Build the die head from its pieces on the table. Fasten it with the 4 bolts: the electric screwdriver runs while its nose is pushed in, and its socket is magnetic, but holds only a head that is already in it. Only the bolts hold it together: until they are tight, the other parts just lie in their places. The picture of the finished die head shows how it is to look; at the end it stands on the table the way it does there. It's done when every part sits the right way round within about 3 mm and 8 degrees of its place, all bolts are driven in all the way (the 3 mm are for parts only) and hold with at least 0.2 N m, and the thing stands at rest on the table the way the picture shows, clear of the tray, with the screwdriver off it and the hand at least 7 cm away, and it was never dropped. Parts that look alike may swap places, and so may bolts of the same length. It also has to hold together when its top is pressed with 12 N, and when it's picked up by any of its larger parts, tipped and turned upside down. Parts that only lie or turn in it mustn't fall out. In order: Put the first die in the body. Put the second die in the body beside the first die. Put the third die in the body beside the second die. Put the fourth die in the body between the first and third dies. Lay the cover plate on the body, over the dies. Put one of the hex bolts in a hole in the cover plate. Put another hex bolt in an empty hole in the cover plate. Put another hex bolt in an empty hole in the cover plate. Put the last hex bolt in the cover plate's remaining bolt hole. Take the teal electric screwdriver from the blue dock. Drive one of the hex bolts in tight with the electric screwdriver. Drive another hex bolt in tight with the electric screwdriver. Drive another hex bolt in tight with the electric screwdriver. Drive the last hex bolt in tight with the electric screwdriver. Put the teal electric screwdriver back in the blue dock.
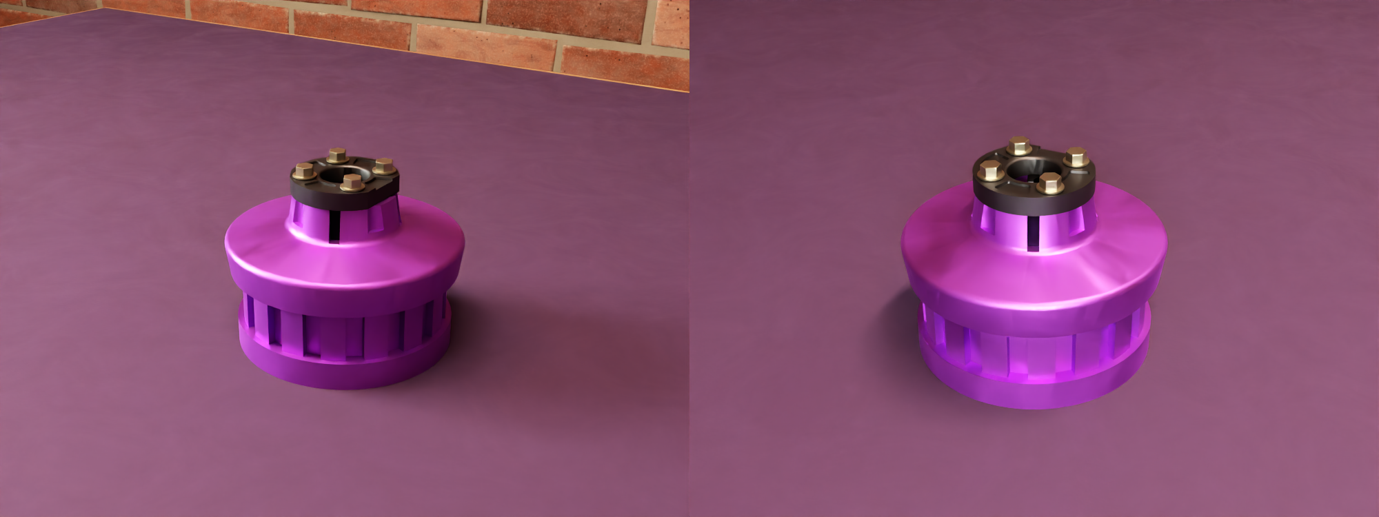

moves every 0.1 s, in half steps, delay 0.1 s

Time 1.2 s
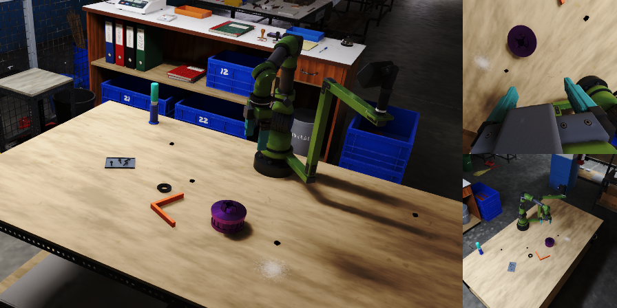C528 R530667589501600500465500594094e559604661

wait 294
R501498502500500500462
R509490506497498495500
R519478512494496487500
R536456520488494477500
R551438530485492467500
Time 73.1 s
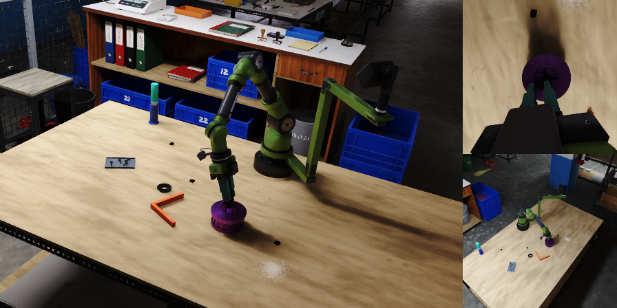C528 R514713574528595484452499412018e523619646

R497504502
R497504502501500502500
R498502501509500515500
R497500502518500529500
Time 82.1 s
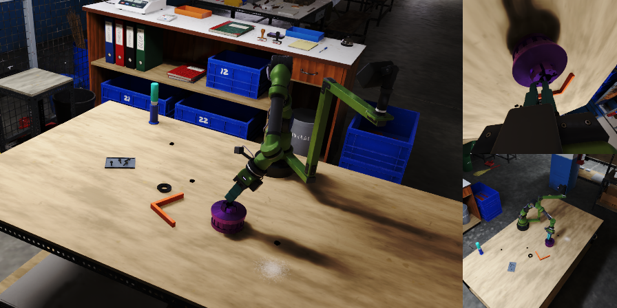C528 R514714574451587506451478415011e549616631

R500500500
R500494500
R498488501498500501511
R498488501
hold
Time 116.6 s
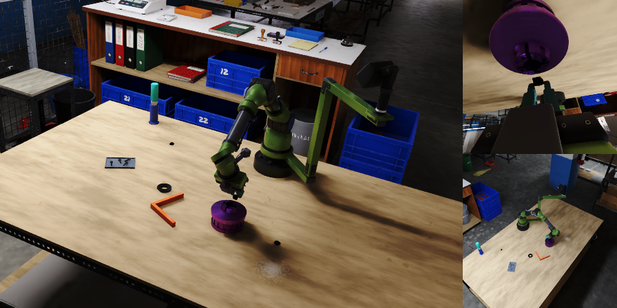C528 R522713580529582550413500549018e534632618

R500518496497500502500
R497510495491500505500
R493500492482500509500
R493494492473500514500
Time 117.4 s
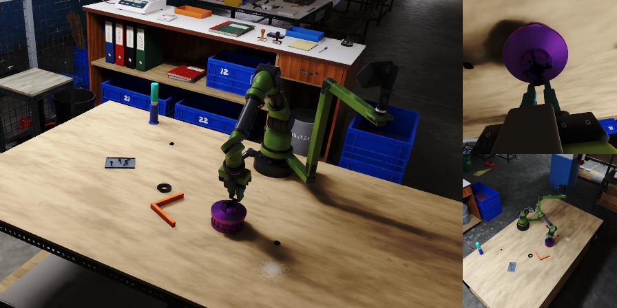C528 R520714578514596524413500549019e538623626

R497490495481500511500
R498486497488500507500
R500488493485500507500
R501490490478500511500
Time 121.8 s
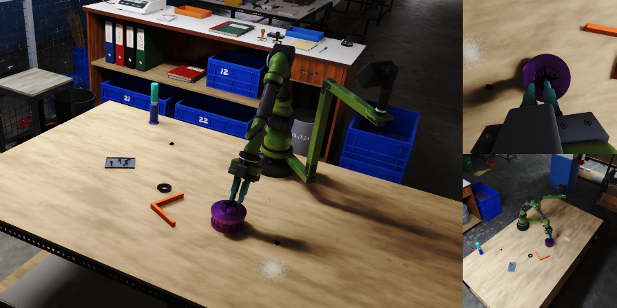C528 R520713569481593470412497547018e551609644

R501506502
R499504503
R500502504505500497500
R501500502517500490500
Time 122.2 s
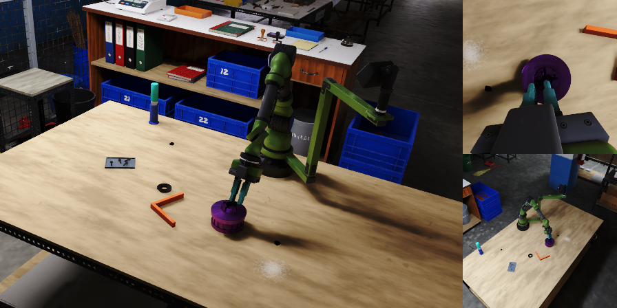C528 R520714570479592467412497547018e551609644

R501498502529502482500
R503496501534500479500
R502496499535498477500
R501496497532500476500
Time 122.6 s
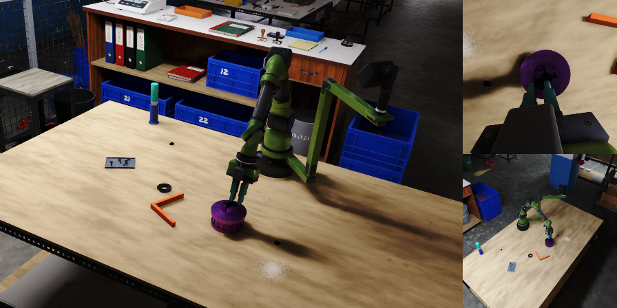C528 R520713570490598485412498547018e547612639

R499498498530500480500
R498498497528498481500
R498500497525500483500
R498502497514500489500
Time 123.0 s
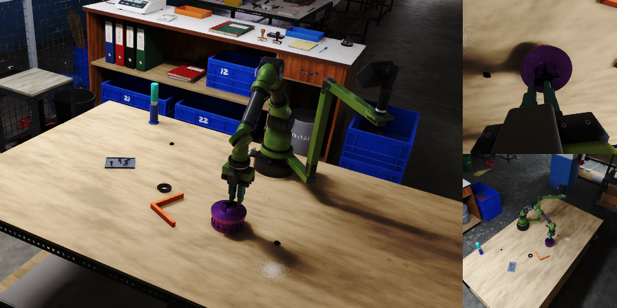C528 R520712569507599508411502546018e540619630

R497506499502500496500
R497510499493500504500
R498514501488500507500
R499516503488500507500
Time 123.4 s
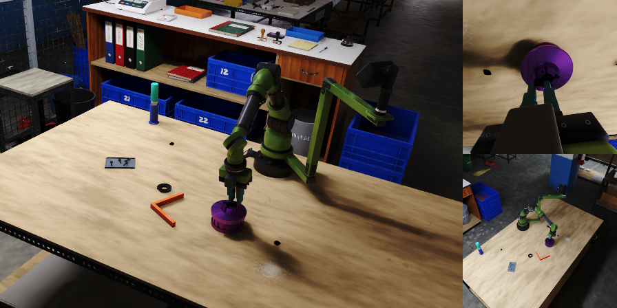C528 R520712569511599512411504546018e538621627

R501518502491500505500
hold
R500504500
hold
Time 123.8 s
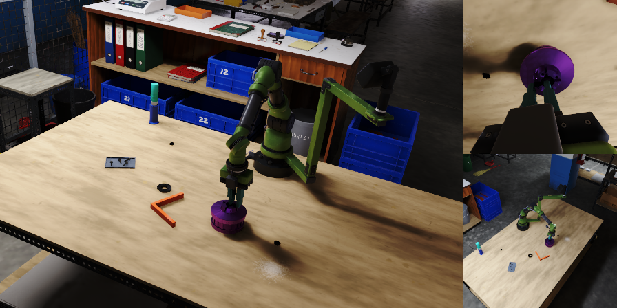C528 R520715569508600506411504546018e539620629

hold
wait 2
R500500500498502501507
R500500500501500509500
R502498499507500519500
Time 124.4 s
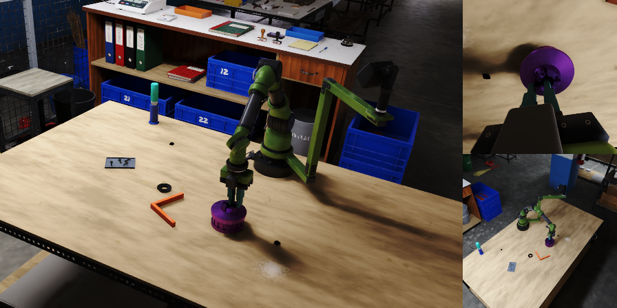C528 R520715569506600505411503546018e539619630

R502498499512500523500
R503496498516500523500
R503498498519500524500
R504500500517502525500
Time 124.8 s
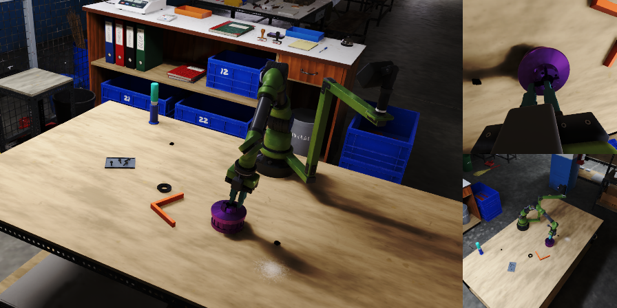C528 R520714569489598515412483545018e545620626

R503504501510502517500
R502506499506500506500
R500508500
R500506500
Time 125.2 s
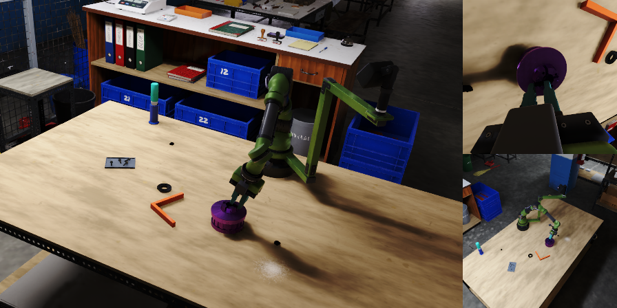C528 R520715569480595523415471544018e549623622

R500504500
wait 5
R500500500500500500514
R500500500500500500504
hold
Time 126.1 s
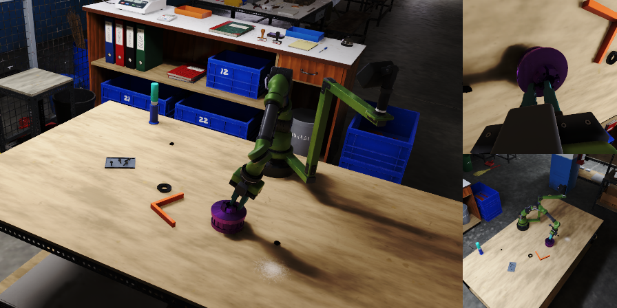C528 R520716569480595523415472544018e548623621

R500496500
R500492500
R498490501507504496500
R496488505518508487500
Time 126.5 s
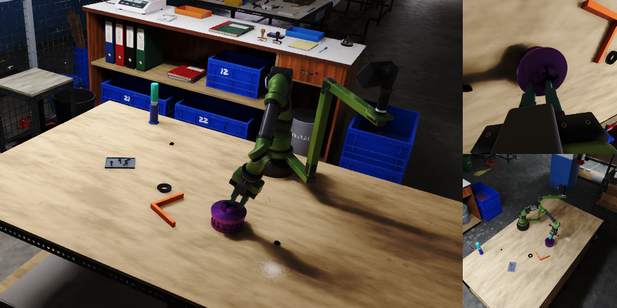C528 R520715569480595523415472544022e549622622

R496490505525512480500
R498494504528514476500
R496496505527512479500
R496498505525510483500
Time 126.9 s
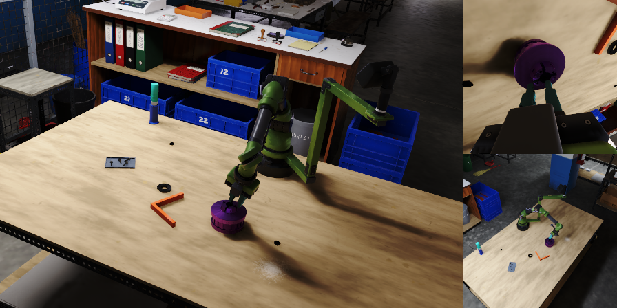C528 R520713569498591542415476547022e543632613

R499500503514508489500
R500500500
R500500500502500499500
hold
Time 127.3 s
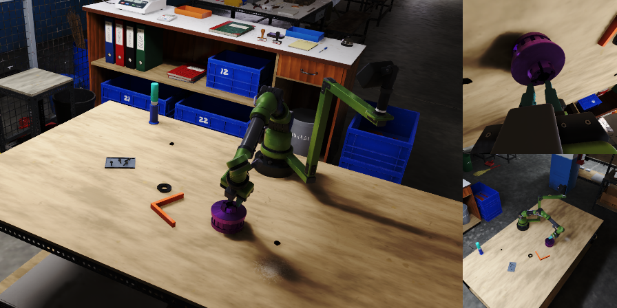C528 R519712570506587549415478549022e541637611

hold
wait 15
R500502500
R498506501
R498510501
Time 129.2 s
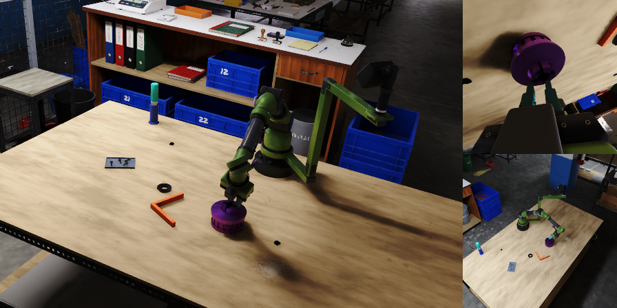C528 R519713570506587550415478548022e541637610

hold
hold
R500504500500500500494
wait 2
R500504500500500500504
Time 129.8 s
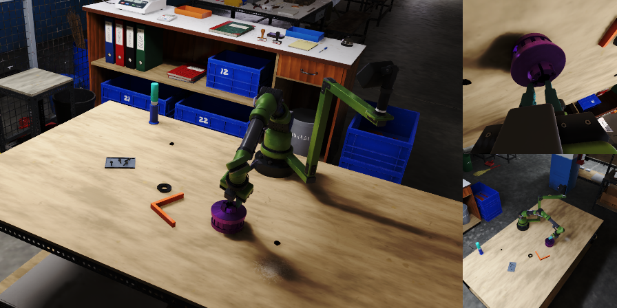C528 R519713570506587550415478548022e541637610

hold
hold
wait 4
R499500503
R499494503
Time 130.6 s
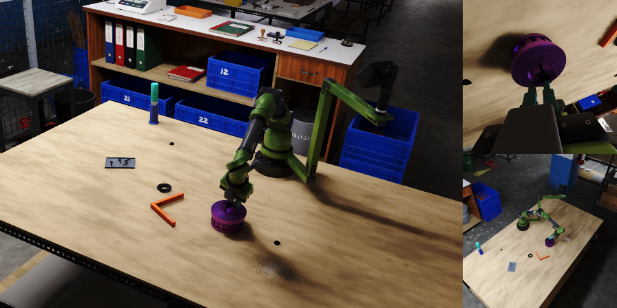C528 R519714570506587550415478548016e541637610

R500490500500500500506
R503490498
R505494497
R503496498
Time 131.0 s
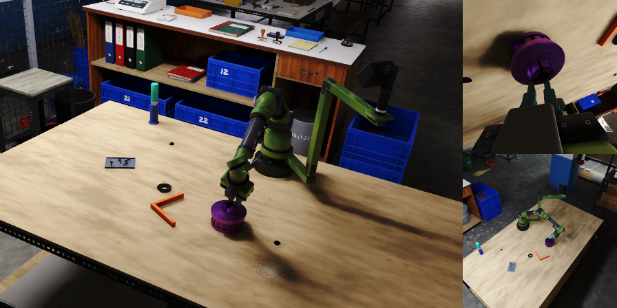C528 R520712570506587550415478548022e541637611

hold
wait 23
R497502502
R494504501
R494506501
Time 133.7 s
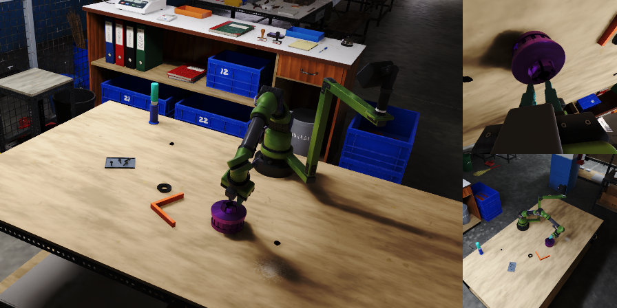C528 R520712570506587550415478548022e541636611

R497506502
R498504501
R498504501
R500506500
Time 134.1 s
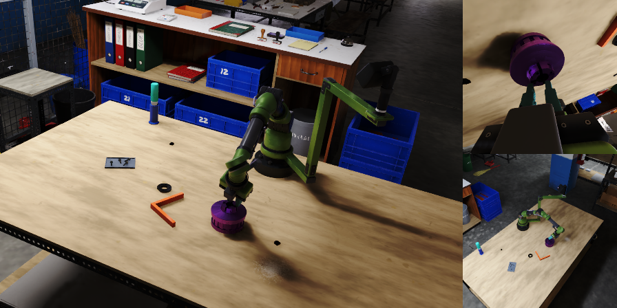C528 R519713570506587550415478548022e541637611

hold
R500502500
R500502500500500500503
R500502500500500500503
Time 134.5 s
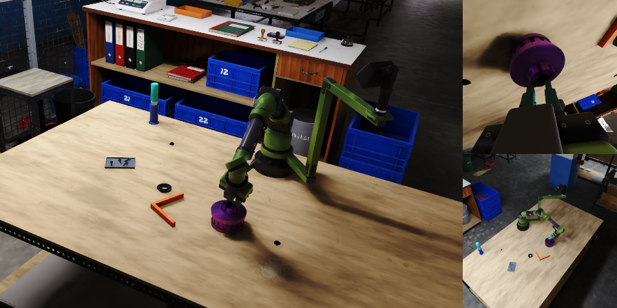C528 R519713570506587550415478548022e541637610

R500502500500500500503
R500502500500500500503
R500502500500500500503
R500502500500500500496
